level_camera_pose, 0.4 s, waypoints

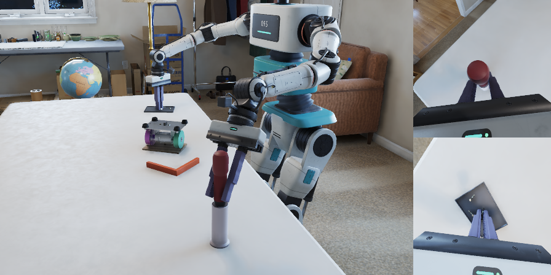R -241 557 1970, 0 100 0, -65 0 -76, 7. L 27 436 812, -30 82 -49, -85 0 53, 30. Base. Camera 572, 0 34 94, 100 0 0
R440639743500600500435500424007 L507609453470582451415500553030 B500500500

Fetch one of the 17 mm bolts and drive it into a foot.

R440639743500600499435499424004 L507608453470582451415500553000
